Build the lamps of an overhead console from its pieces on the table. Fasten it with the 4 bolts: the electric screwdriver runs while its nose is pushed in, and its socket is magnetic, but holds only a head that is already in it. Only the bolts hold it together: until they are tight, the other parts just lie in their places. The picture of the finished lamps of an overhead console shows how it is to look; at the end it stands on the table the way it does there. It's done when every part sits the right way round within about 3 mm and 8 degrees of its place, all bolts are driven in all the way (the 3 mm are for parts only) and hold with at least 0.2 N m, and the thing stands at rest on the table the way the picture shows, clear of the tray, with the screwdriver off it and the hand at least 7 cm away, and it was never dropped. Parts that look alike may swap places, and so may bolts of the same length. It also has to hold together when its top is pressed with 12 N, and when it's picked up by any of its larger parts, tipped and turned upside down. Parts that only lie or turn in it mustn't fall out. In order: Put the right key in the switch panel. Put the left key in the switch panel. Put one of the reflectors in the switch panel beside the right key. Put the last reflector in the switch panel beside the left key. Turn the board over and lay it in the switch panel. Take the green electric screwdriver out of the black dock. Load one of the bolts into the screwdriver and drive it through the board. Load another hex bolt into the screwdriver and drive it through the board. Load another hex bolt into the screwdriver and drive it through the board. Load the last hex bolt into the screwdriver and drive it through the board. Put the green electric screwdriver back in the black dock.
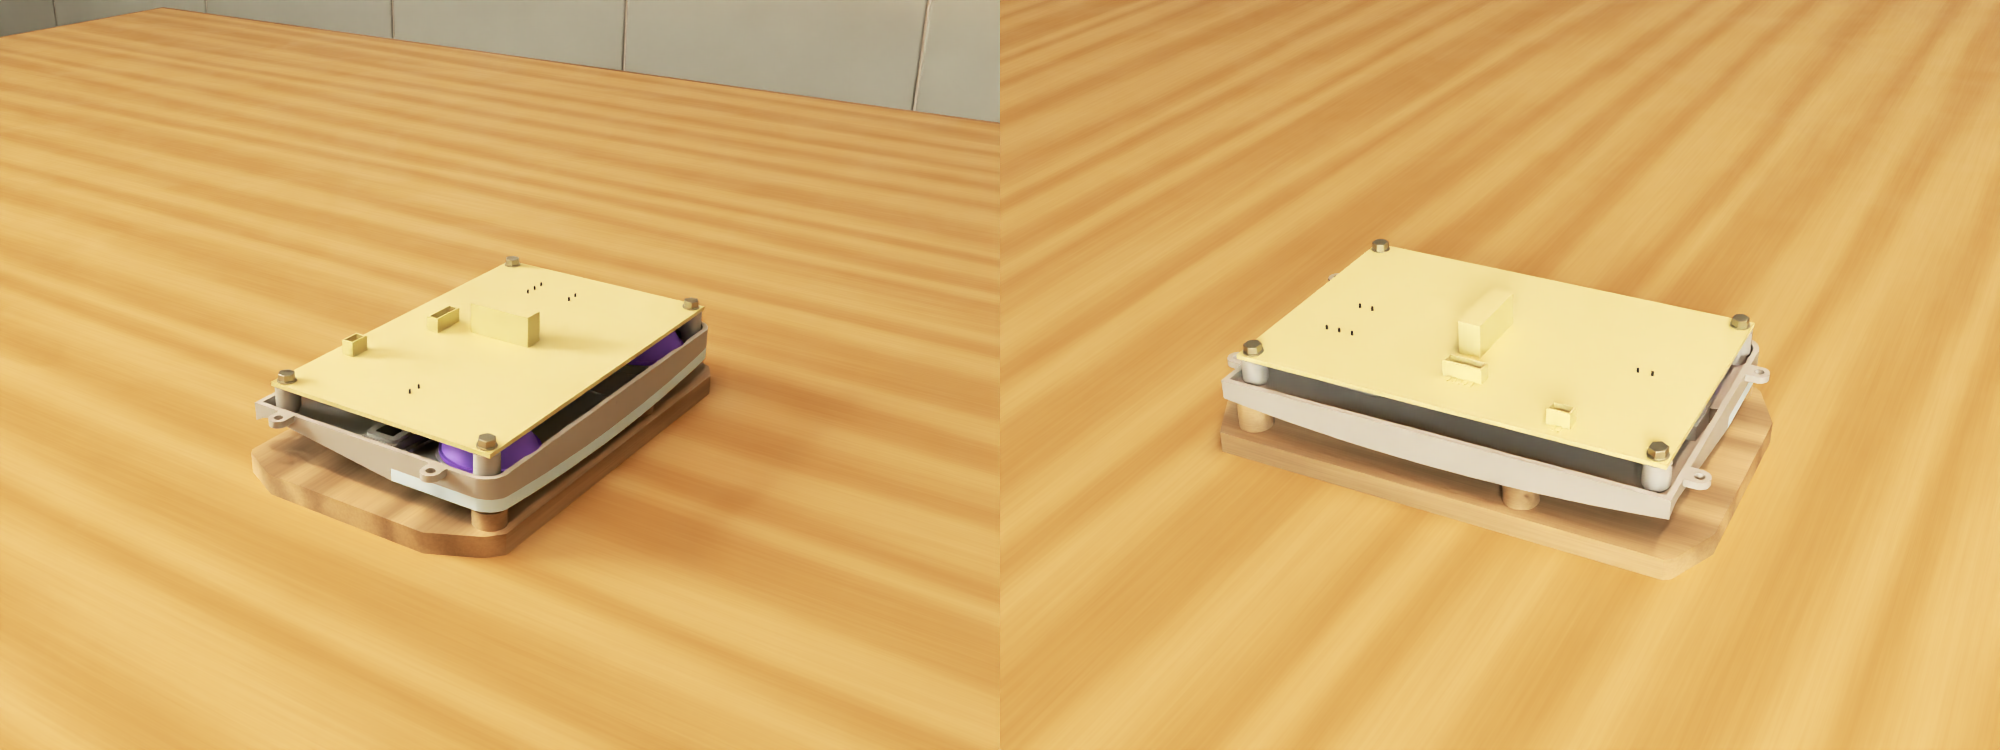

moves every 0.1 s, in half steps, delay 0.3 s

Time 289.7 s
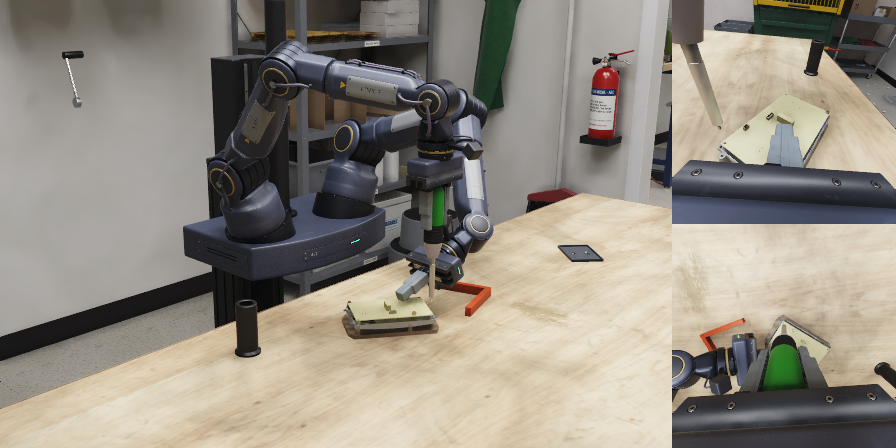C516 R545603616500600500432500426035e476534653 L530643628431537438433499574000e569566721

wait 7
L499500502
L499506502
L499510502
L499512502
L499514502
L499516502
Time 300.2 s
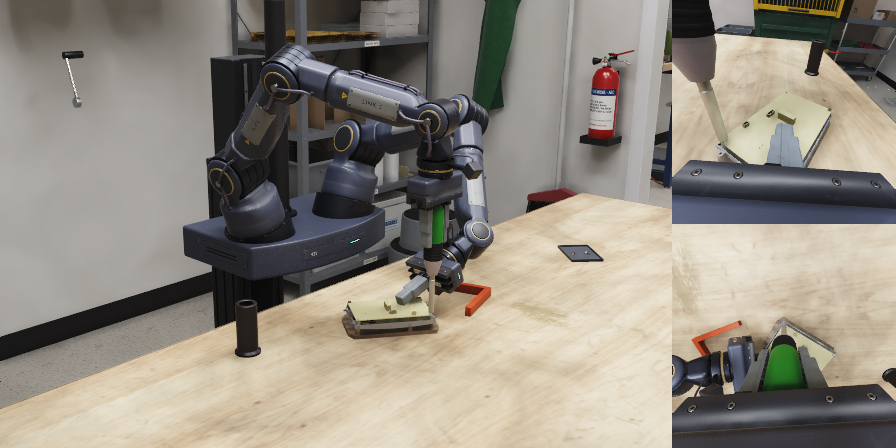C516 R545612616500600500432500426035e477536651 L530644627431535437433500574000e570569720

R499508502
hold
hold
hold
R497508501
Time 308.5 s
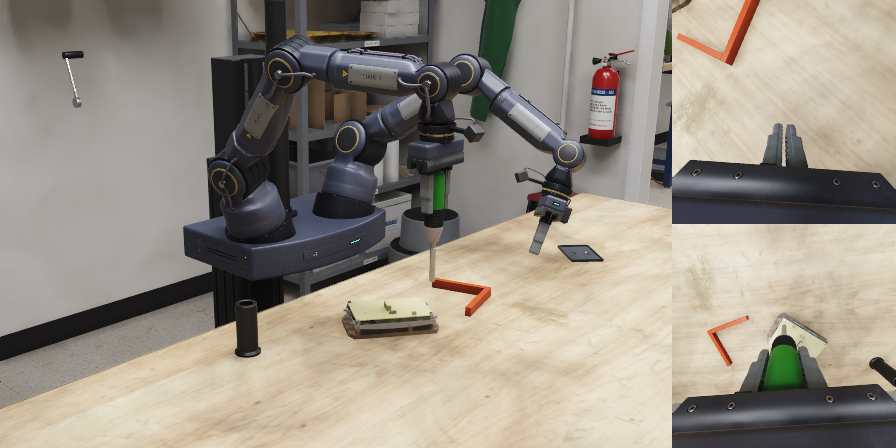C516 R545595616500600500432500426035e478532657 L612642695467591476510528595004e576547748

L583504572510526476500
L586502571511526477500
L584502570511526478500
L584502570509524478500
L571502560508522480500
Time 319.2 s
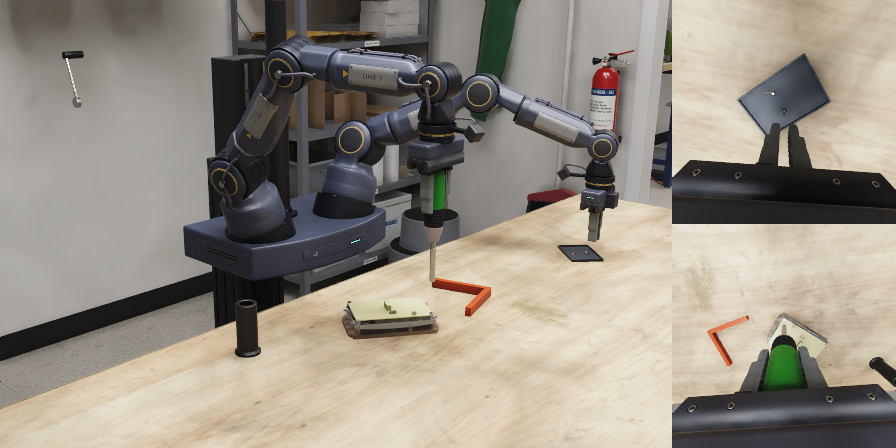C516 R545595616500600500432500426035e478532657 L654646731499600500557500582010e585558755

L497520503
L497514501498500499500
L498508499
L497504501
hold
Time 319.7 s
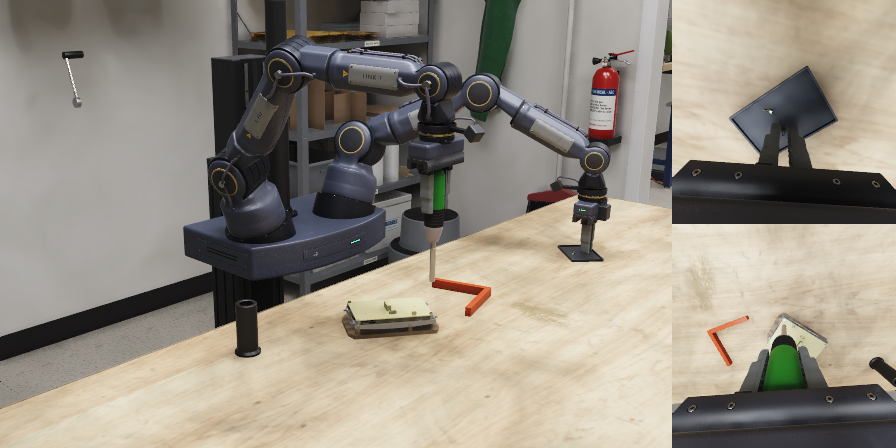C516 R545595616500600500432500426035e478532657 L651654732499600500557500582010e585559756

hold
hold
hold
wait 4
L498500499
L498500499500500500497
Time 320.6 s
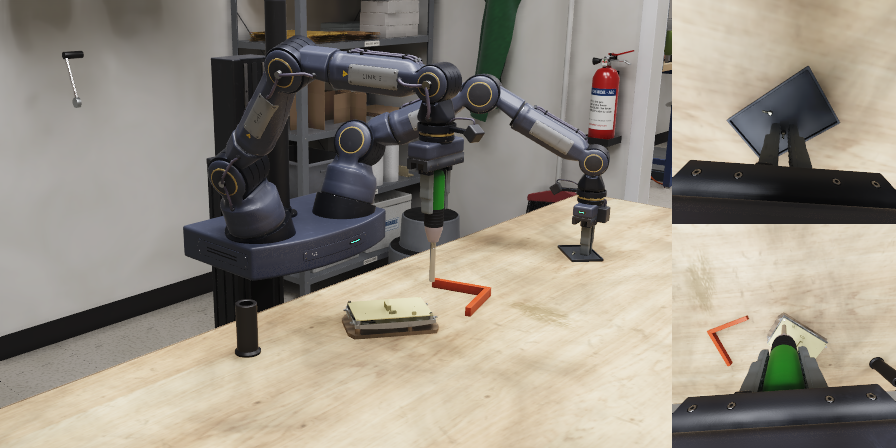C516 R545595616500600500432500426035e478532657 L651655732499600500557501582010e586559756

hold
hold
L498500499500500500507
hold
L498500499500500500497
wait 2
L498500499500500500507
L497498501
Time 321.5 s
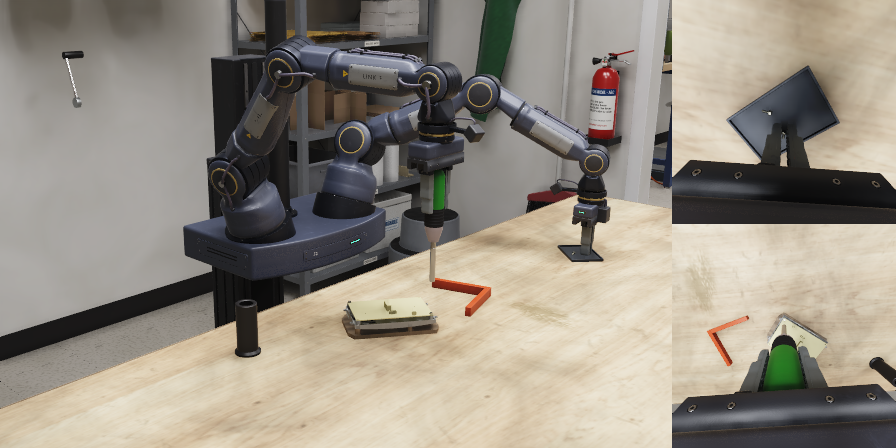C516 R545595616500600500432500426035e478532657 L651655732499600500556501583007e586559756

L497498501500500500507
hold
hold
hold
hold
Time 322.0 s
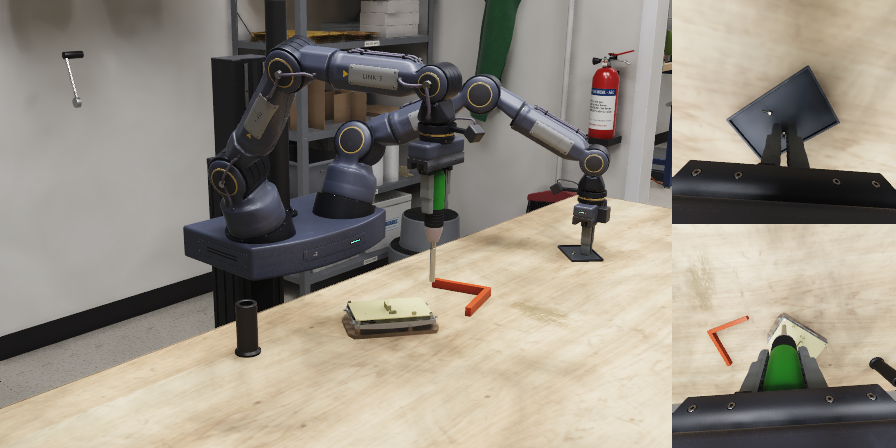C516 R545595616500600500432500426035e478532657 L651655732499600500556501583007e586559756

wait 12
L496492500
L494486500
L489488500
L487500501
L488506502
L493506502500500500514
L497502501500500500504
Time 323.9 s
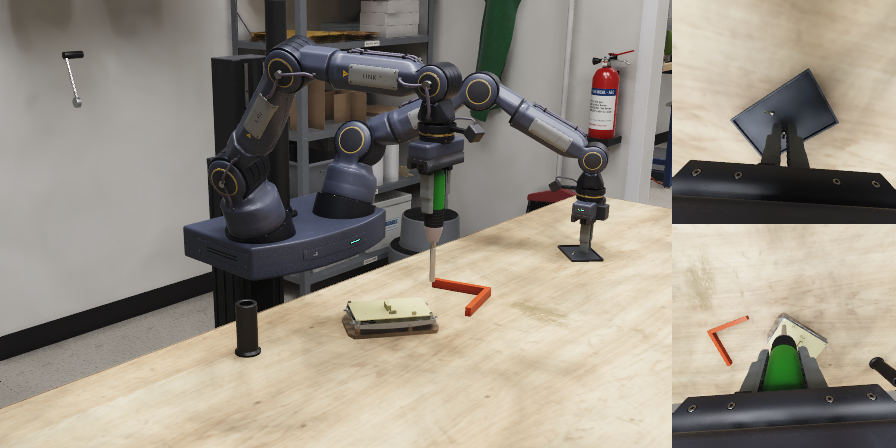C516 R545595616500600500432500426035e478532657 L650653732499600500556501583007e585557756

hold
hold
hold
hold
hold
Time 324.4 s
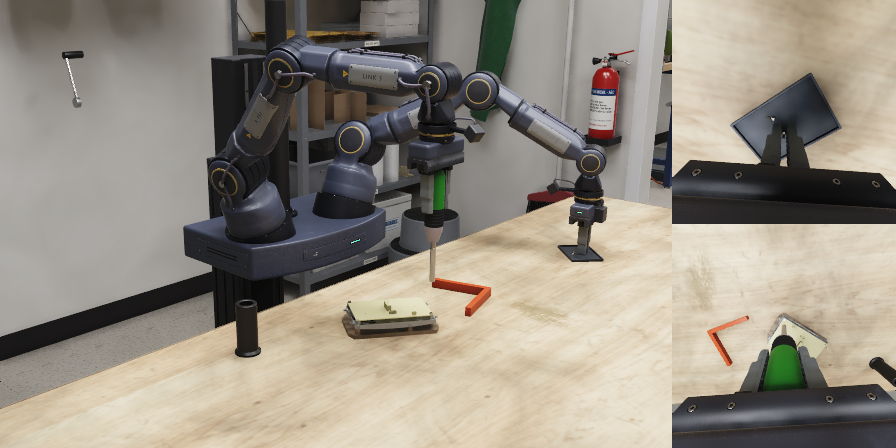C516 R545595616500600500432500426035e478532657 L649655733499600500556501583010e585557756

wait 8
L501498498
L504498495
L507498492
L510498491
L510496491
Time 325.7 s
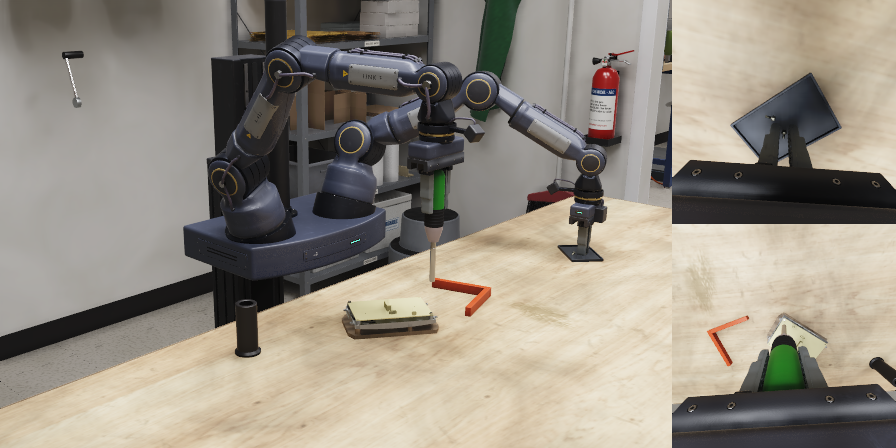C516 R545595616500600500432500426035e478532657 L649655732499600500556501583011e585557756

L506496496
L501500498
L500502500
L498502499
hold
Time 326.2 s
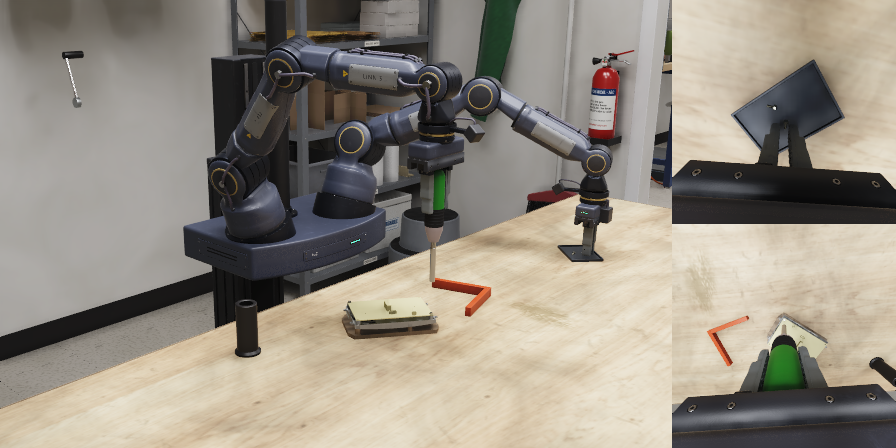C516 R545595616500600500432500426035e478532657 L652654730499600500556501583011e586560755

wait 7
L497498501500500500497
L497498501500500500509
hold
hold
L497498501500500500497
hold
hold
L498498499498500499509
hold
L498498499500500500497
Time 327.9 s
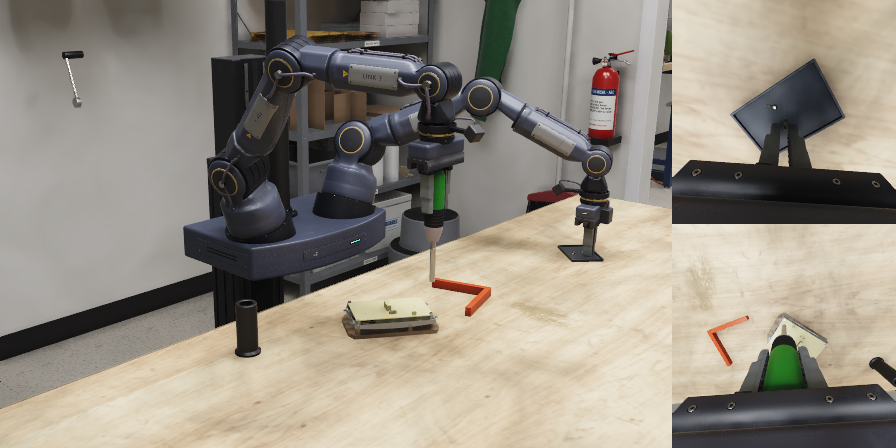C516 R545595616500600500432500426035e478532657 L652655730499600500556501583010e586561755

L497498501
L497498501500500500497
hold
hold
hold
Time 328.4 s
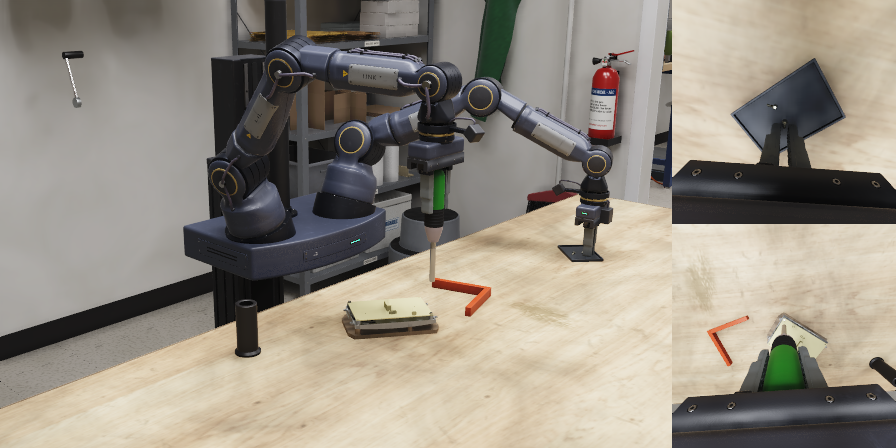C516 R545595616500600500432500426035e478532657 L652655730499600500556501583005e586561755

hold
hold
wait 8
L497490501
L498480499
L490462494499498502500
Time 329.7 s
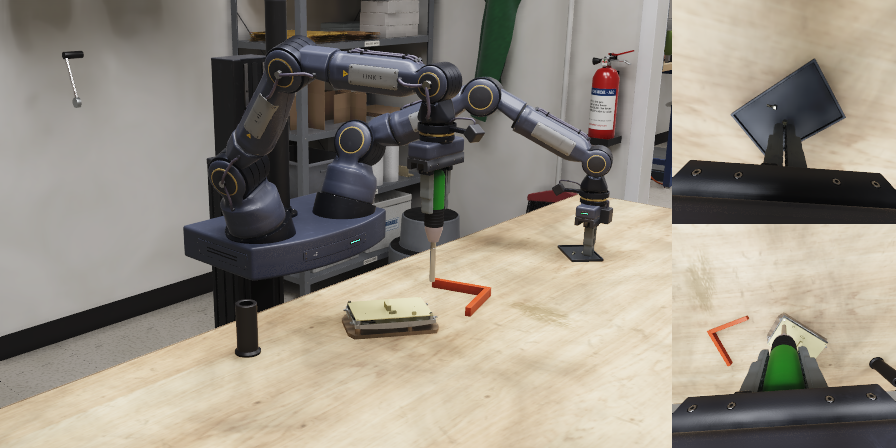C516 R545595616500600500432500426035e478532657 L652655730499600500556501583003e586561755

L477448487497492507500
L451450467490482520500
L424470448484472530500
L407484435481464538500
L404492432479462541500
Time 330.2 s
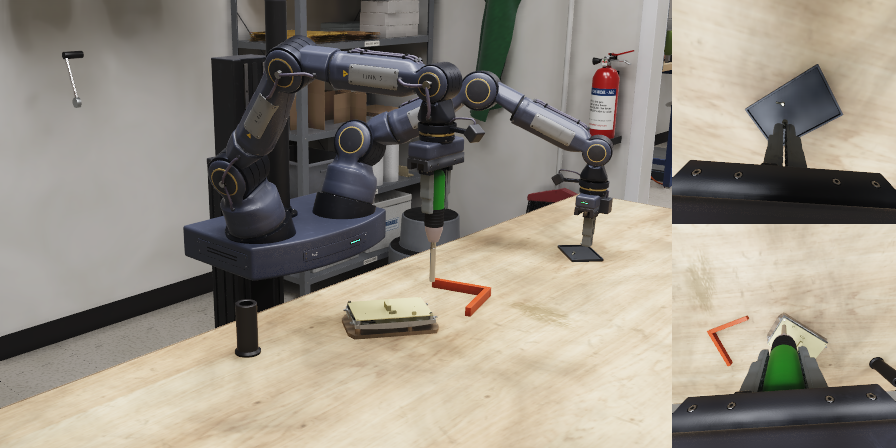C516 R545595616500600500432500426035e478532657 L649647728495600498553504585003e584557755

L405492430479462541500
L403492429481462542500
L403490429481462542500
L403492429482464545500
L405492430483466547500
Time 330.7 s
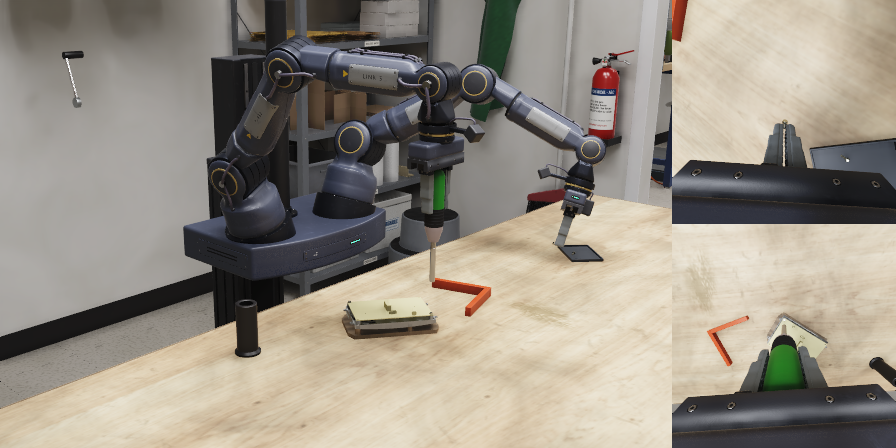C516 R545595616500600500432500426035e478532657 L627643712467591476519531593003e583554757

L404490432485470548500
R500496506 L404488432489472549500
R500494515 L404486432490474552500
R503492529 L406486433492476553500
R508490544 L409486436492478553500
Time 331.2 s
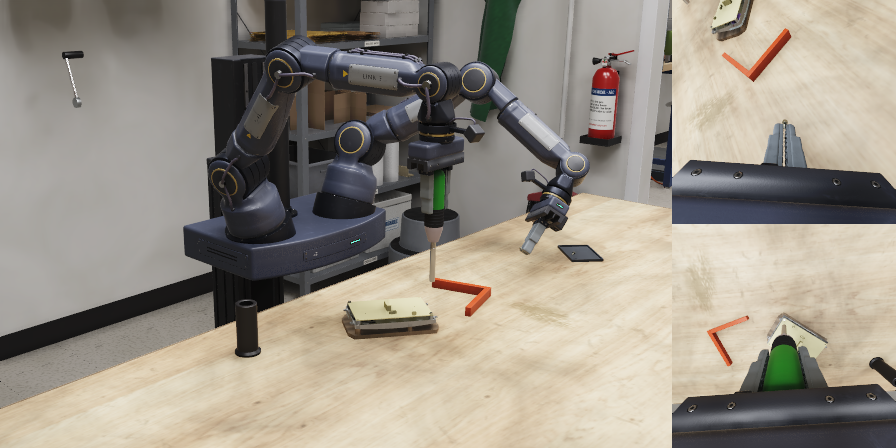C516 R545595616500600500432500426035e478532657 L603641694446569452476542587003e583553759

R513488565 L408486433493480555500
R516488579 L408486433492482557500
R518484585 L411484437493484555500
R519484587 L413484437493484555500
R518484589 L420486440495486550500
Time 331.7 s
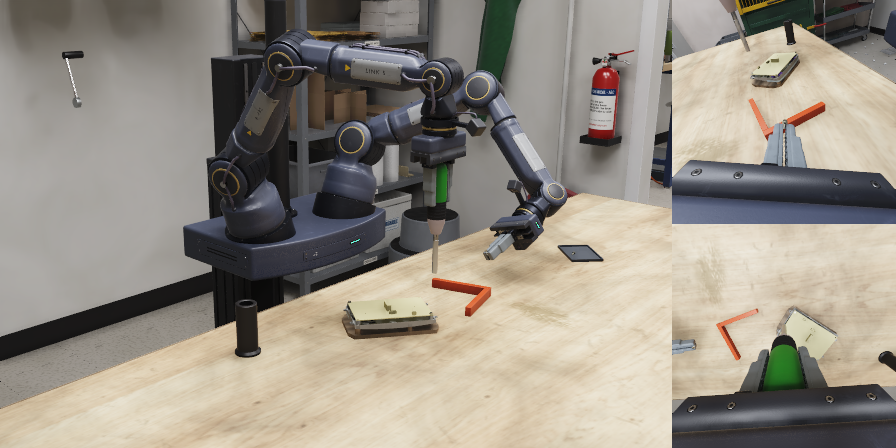C516 R548594627500600500432500426035e477529661 L579638676432536436442527577003e586559757

R517486586 L433490447496490537500
R515490577 L443494454497492525500e499532470
R511496558 L454496458499496514500
R507504537 L464498466499498508500
R503510519 L475496475
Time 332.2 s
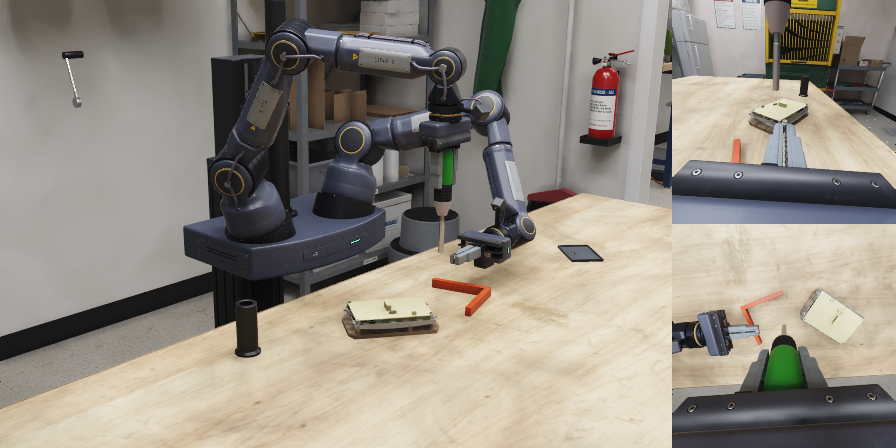C516 R553591649500600500432500426035e477524669 L560635661431503427428503569003e589571752

L487498489
hold
hold
hold
R498498499498500499500
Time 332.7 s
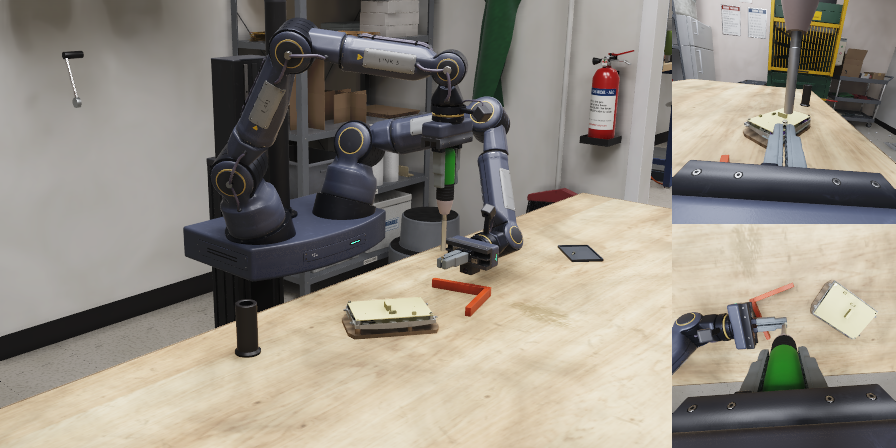C516 R555593656500600500432500426035e478524672 L553634654432499426426499568003e588574747

hold
R497496501
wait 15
R497498501
R497502501
R496508499
R496510499
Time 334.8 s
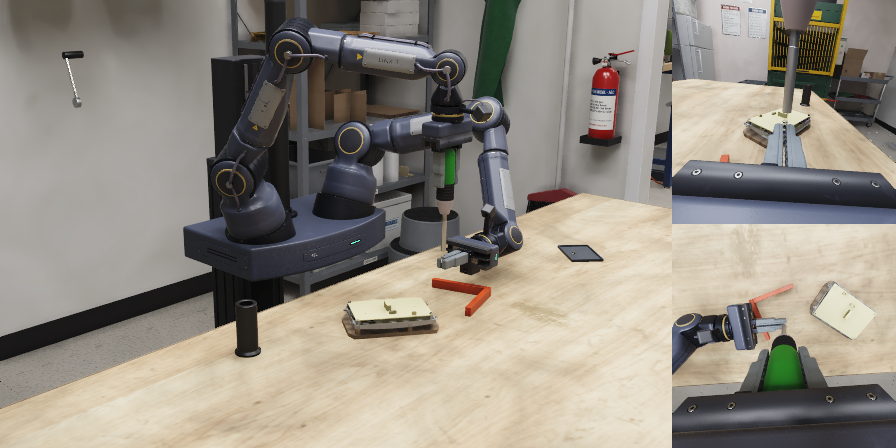C516 R555593655500600500432500426035e478524672 L554634654432499426426499568003e588574747

R496510499
R497508501
R497508501
R497508501
R497508501 L498496499500500500496
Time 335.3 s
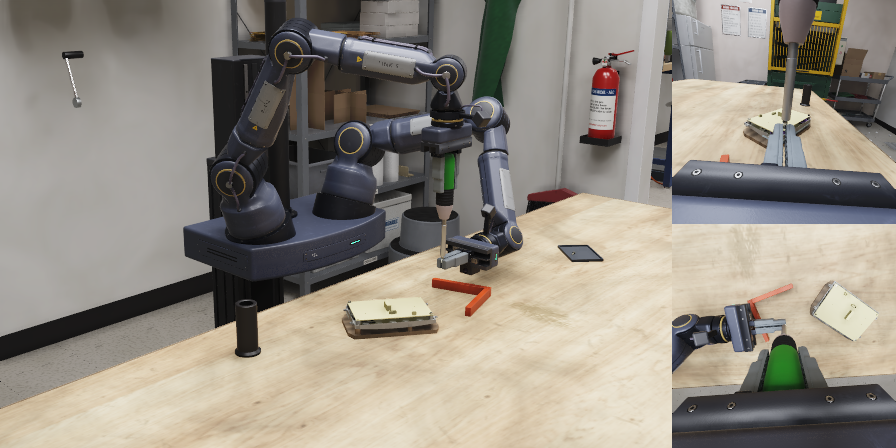C516 R554596655500600500432500426035e478524672 L554634654432499426426499568003e588574747

hold
hold
L497494501498500499509
hold
R497496501 L496494500499500502497
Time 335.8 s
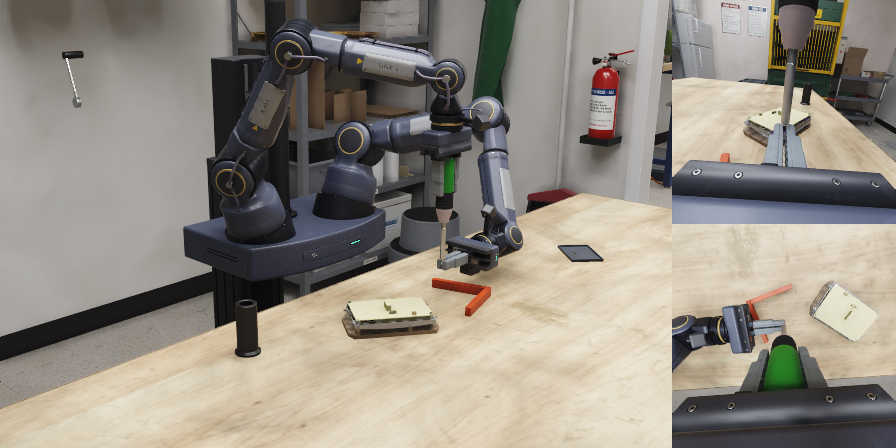C516 R554597655500600499432499426035e478524672 L554635654432500426426499568002e588574747

R497490501 L498494499499500502500
R497490501 L498496499
R496494500 L498498499498500499509
R496498500 L497500501
R498500499
hold
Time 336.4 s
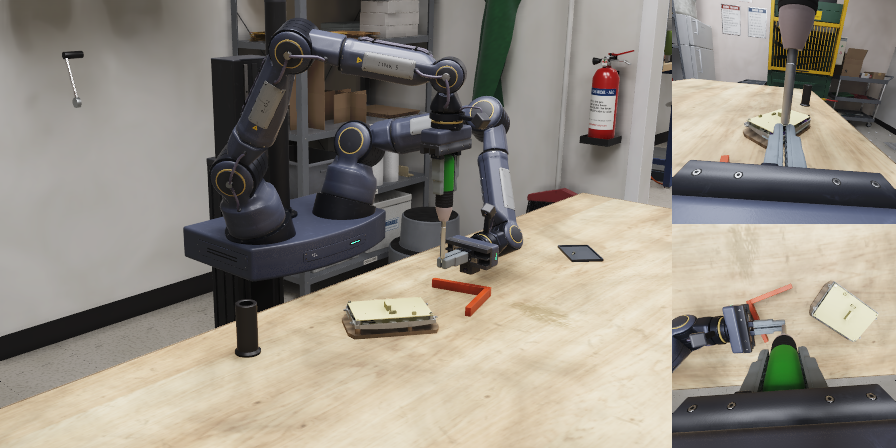C516 R554596655500600499432500426035e478524672 L553634654432499426426499568002e588574747

R497500501
hold
R497498501
hold
hold
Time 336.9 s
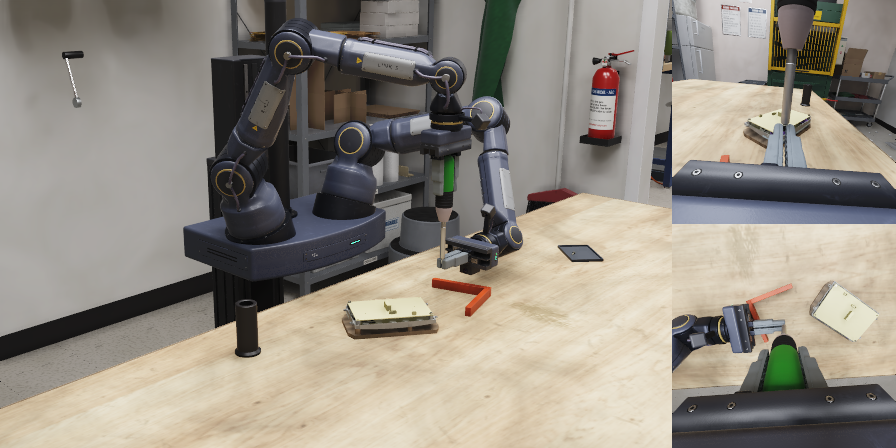C516 R554596655500600500432500426035e478524672 L553634654432500426426500568003e588574747

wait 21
L497498501500500500504
R497496501
hold
hold
R497498501
R497502501
R497506501
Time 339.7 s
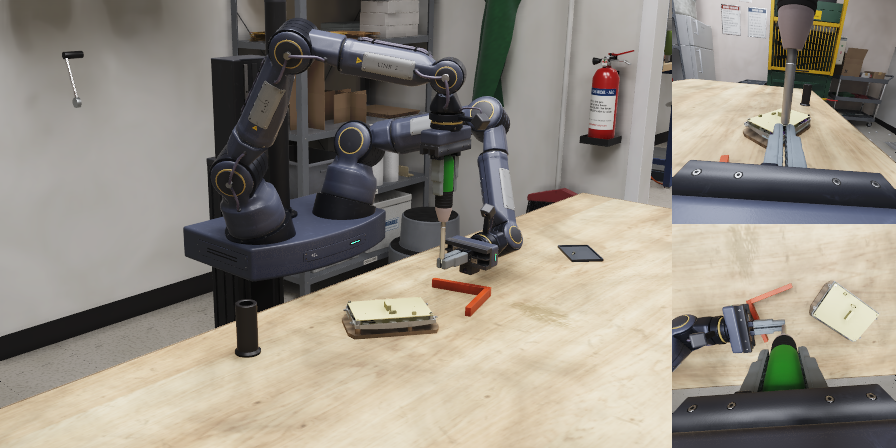C516 R554596655500600500432500426035e478524672 L553634654432500426426499568003e588574747

R497508501
R497510501
hold
hold
hold
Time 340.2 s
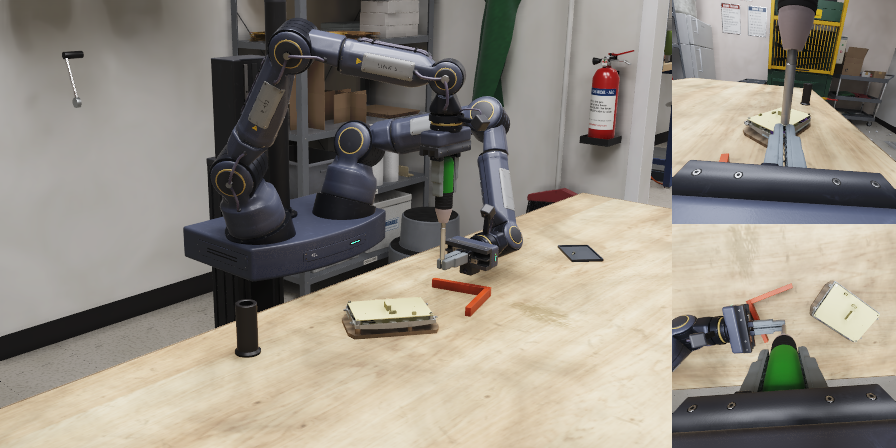C516 R554597655501600500432500426035e478524672 L553635654432500426426499568002e588574747

L498494499499500502504
hold
hold
L497494501497500501504
hold
